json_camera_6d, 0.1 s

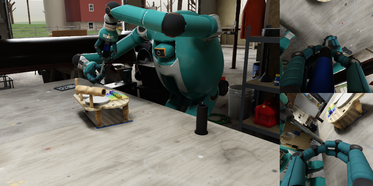R -198 -81 1308, 66 46 -60, -61 79 -6, 0, tips 0 -6 128, 12 5 130, -12 4 130. L -173 -184 1239, -24 77 59, -97 -20 -14, 17, tips 0 17 145, 12 -18 146, -12 -16 147. Base. Camera 383, -3 -96 -26
{"right": {"position": [-0.198, -0.081, 1.308], "rotation": [-0.446, -0.402, -0.799, -0.606, 0.793, -0.061], "gripper": 0.000, "thumb": [0.000, -0.006, 0.128], "index": [0.012, 0.005, 0.130], "middle": [-0.012, 0.004, 0.130]}, "left": {"position": [-0.173, -0.184, 1.239], "rotation": [-0.008, 0.604, -0.797, -0.970, -0.198, -0.140], "gripper": 0.017, "thumb": [0.000, 0.017, 0.145], "index": [0.012, -0.018, 0.146], "middle": [-0.012, -0.016, 0.147]}, "base": [0.000, 0.000, 0.000]}

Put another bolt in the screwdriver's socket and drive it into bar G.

{"right": {"position": [-0.198, -0.081, 1.308], "rotation": [-0.446, -0.402, -0.799, -0.606, 0.793, -0.061], "gripper": 0.000, "thumb": [0.000, -0.005, 0.128], "index": [0.012, 0.003, 0.129], "middle": [-0.012, 0.004, 0.129]}, "left": {"position": [-0.174, -0.183, 1.240], "rotation": [0.146, 0.635, -0.758, -0.958, -0.100, -0.268], "gripper": 0.002, "thumb": [0.000, -0.007, 0.132], "index": [0.012, 0.008, 0.134], "middle": [-0.012, 0.002, 0.139]}, "base": [0.000, 0.000, 0.000]}
